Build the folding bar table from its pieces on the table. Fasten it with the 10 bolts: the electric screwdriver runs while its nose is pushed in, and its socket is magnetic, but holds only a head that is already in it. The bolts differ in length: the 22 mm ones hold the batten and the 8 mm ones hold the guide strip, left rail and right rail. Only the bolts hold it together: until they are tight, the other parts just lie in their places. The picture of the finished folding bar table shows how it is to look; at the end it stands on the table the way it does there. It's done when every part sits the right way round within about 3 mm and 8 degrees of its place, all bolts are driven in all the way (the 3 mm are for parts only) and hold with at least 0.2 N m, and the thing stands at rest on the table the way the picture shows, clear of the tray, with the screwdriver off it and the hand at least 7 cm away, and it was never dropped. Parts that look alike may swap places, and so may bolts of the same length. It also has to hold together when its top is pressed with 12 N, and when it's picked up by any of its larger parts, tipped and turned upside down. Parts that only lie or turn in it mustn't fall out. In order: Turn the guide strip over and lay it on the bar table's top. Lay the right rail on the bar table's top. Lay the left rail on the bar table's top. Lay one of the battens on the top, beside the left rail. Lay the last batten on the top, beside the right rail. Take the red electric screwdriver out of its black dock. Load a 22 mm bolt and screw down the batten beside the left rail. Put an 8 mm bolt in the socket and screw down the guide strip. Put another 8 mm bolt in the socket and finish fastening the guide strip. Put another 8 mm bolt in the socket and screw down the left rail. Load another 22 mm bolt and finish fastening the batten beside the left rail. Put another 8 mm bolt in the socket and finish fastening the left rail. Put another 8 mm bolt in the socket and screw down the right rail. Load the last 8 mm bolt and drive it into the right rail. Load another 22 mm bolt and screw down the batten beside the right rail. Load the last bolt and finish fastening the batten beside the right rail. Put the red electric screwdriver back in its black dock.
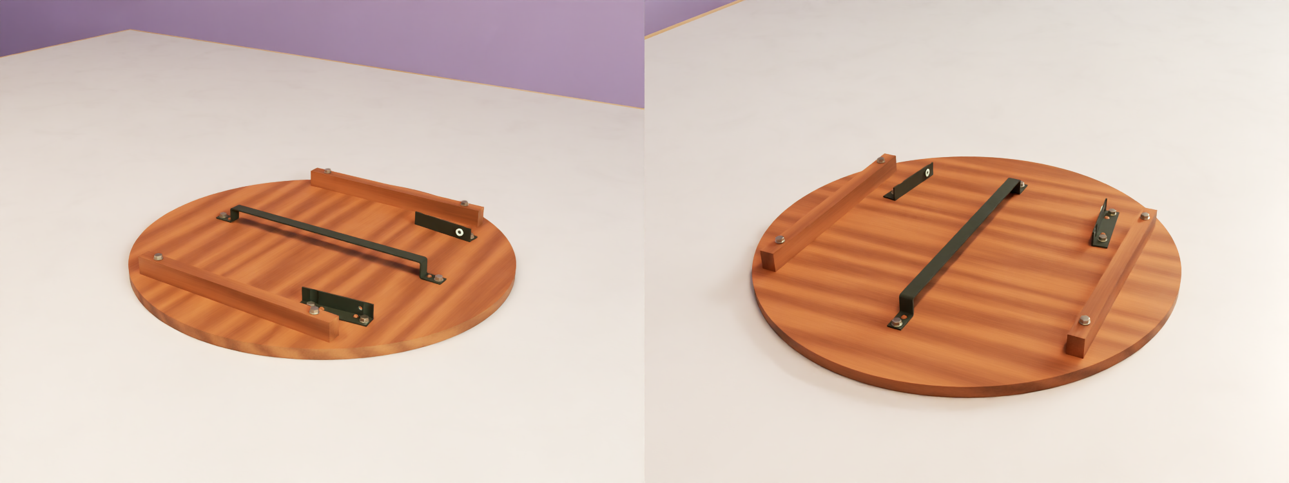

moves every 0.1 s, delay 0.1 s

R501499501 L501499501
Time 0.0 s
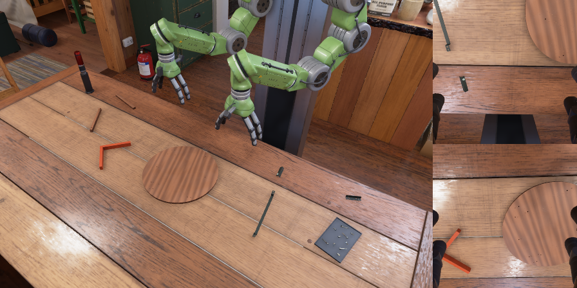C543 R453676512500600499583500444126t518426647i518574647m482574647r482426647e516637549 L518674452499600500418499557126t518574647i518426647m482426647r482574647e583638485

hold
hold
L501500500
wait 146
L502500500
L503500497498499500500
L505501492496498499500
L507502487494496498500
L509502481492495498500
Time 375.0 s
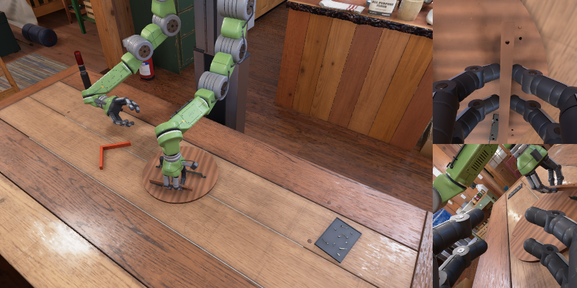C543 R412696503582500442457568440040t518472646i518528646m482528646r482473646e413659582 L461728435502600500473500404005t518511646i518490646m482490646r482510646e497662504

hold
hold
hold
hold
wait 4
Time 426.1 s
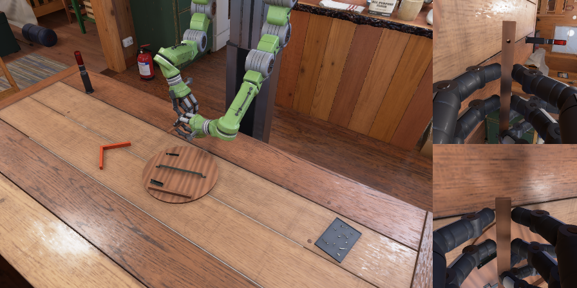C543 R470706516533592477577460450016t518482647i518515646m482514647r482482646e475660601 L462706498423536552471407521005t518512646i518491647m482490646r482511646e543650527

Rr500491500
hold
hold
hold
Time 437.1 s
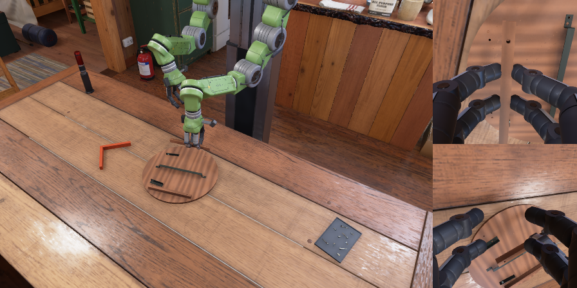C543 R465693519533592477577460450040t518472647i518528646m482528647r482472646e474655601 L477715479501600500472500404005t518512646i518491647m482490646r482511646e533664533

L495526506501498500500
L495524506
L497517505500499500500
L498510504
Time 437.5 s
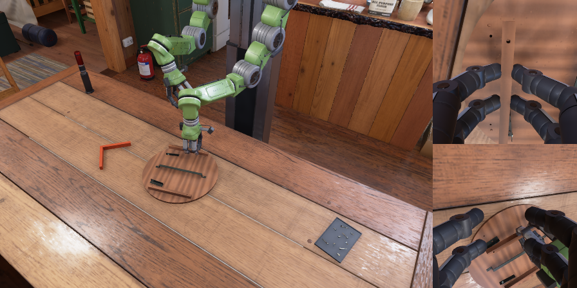C543 R465693519533592477577460450040t518472647i518528646m482528647r482472646e474655601 L475726481501600501474502404005t518512646i518491647m482490646r482511646e532665533

L499504502
Lm500524488
L501499501
hold
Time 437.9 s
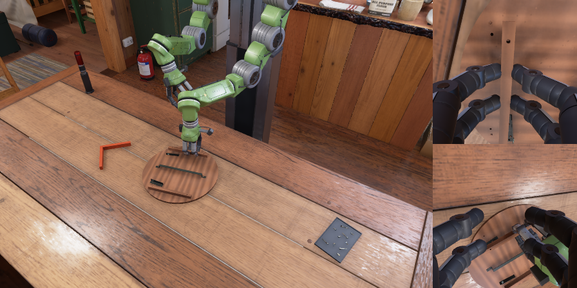C543 R465693519533592477577460450040t518472647i518528646m482528647r482472646e474655601 L474727482502600501474501403005t518512646i518491647m482490646r482511646e532666534

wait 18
L501500502
L501502503
L502504506
L503506508
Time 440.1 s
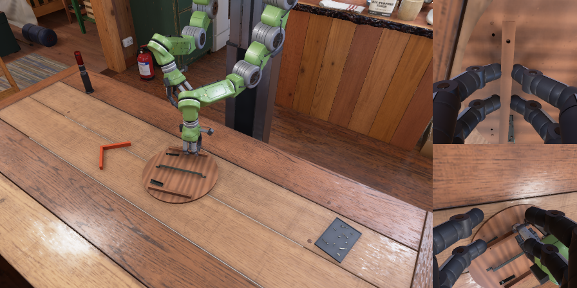C543 R465693519533592477577460450040t518472647i518528646m482528647r482472646e474655601 L475728483501600501474501403005t518512646i518491647m482490646r482511646e532666535

L503506509499501500500
L503505508
L502504506
L502502504
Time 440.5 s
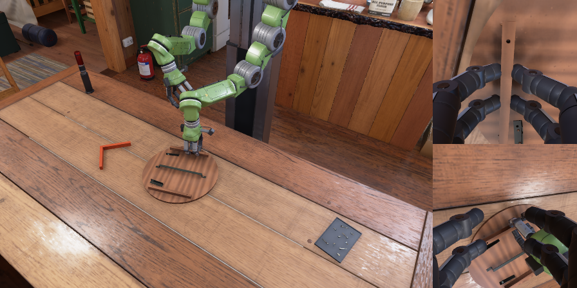C543 R465693519533592477577460450040t518472647i518528646m482528647r482472646e474655601 L475730485502600500474500404005t518512646i518491647m482490646r482511646e534668537

L501501502
hold
hold
hold
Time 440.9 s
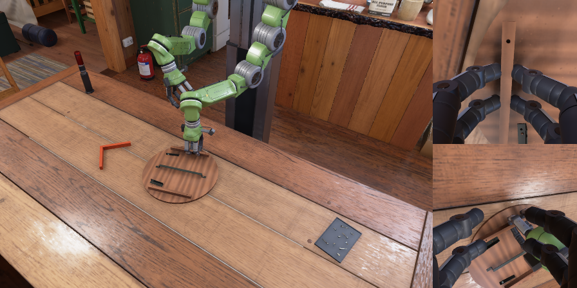C543 R465693519533592477577460450040t518472647i518528646m482528647r482472646e474655601 L476731486502600500474501404005t518512646i518491647m482490646r482511646e534668537

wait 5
L500501500
hold
L501501501
L501501501
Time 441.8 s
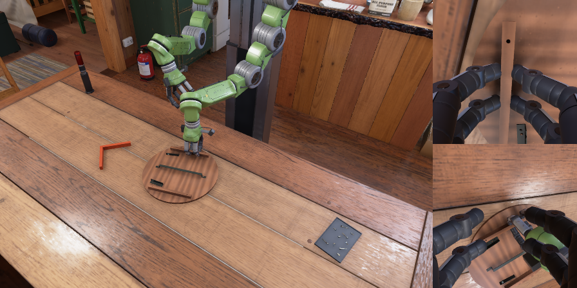C543 R465693519533592477577460450040t518472647i518528646m482528647r482472646e474655601 L476732486502600500474501404005t518512646i518491647m482490646r482511646e534668537

hold
Lt501481490
L501500501m499524487
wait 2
Li500526486
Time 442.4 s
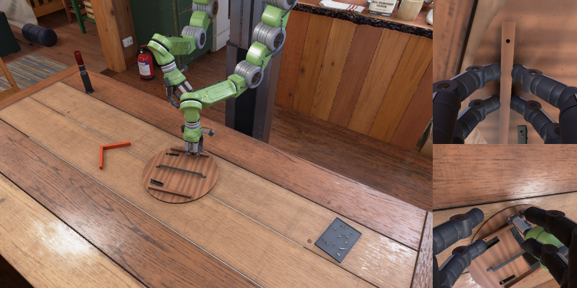C543 R465693519533592477577460450040t518472647i518528646m482528647r482472646e474655601 L476732486501600500474500404005t519511646i518491647m482490646r482511646e534668537

L500500501
hold
L500500500i500527485
hold
Lt500482491
L501501500
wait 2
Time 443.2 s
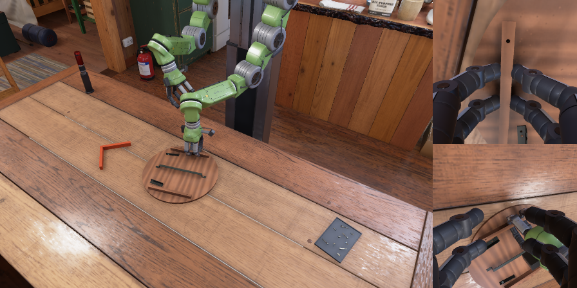C543 R465693519533592477577460450040t518472647i518528646m482528647r482472646e474655601 L476732486501600500473500404005t519511646i518491647m482490646r482511646e534668537

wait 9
L500499501
hold
hold
hold
hold
hold
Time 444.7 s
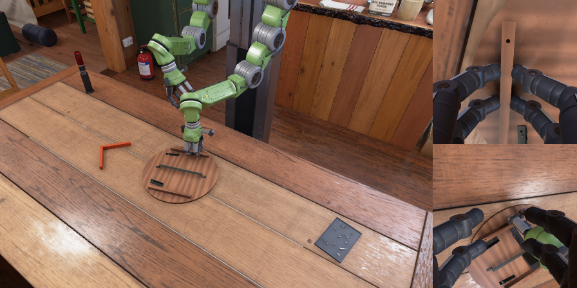C543 R465693519533592477577460450040t518472647i518528646m482528647r482472646e474655601 L476732486502600500474501404005t519511646i518491647m482490646r482511646e534668537

L501499500
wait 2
Lt500485493i500522489m500520490r500480490
Lt500494498i500509497m500508497r500492497
Lt500501500i500499500m500499500r500501500
Lt500501500m500499500r500501500
Lt500502500i500499500m500499500r500501500
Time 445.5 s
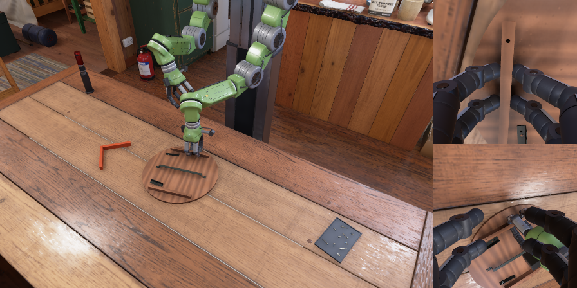C543 R465693519533592477577460450040t518472647i518528646m482528647r482472646e474655601 L476732486502600500474501404008t518513647i518489648m482488646r482513647e534668537

Li500498500m500498500r500502500
Lt500505499i500494499m500495499r500505499
Lt500506500i500491499m500493500r500506500
Lt500504500i500493499
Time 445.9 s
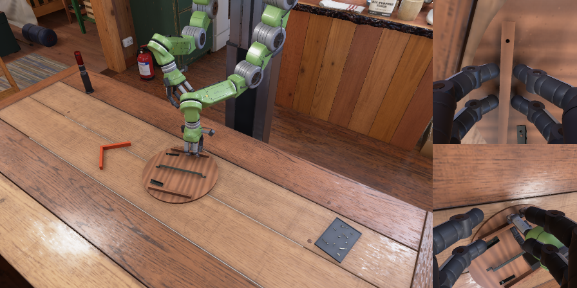C543 R465693519533592477577460450040t518472647i518528646m482528647r482472646e474655601 L476732486502600500474501404018t518518646i518484647m482484646r482517646e534668537

Li500497500
hold
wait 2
L500497501
L500495501
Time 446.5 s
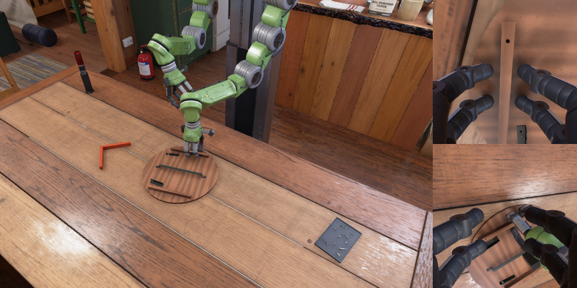C543 R465693519533592477577460450040t518472647i518528646m482528647r482472646e474655601 L476732486502600500474501404023t518519647i518481647m482481646r482519647e534668537

L501490501
L501485501
L501478500
L501474501
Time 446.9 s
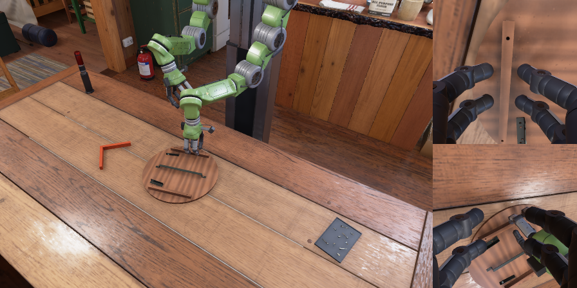C543 R465693519533592477577460450040t518472647i518528646m482528647r482472646e474655601 L476728486501600500474500404023t518519647i518481647m482481646r482519647e534668537

L500471500
L500472500
L500477500
L501485501
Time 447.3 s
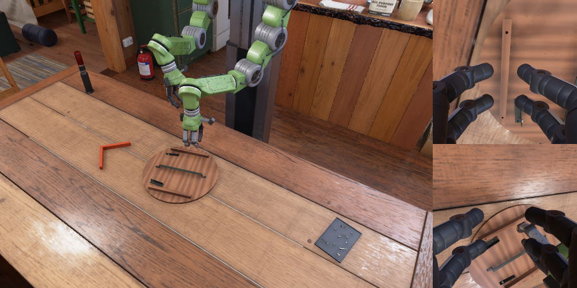C543 R465693519533592477577460450040t518472647i518528646m482528647r482472646e474655601 L476715486501600500473500404023t518519647i518481647m482481646r482519647e534666537

L501492501
hold
hold
hold
hold
